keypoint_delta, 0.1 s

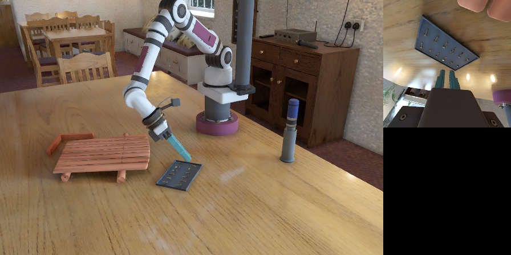R -22 495 890, 60 80 -5, -13 16 98, 11. Camera 550, -1 41 91, 100 1 0

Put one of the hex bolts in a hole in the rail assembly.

R493515518513479474530475474
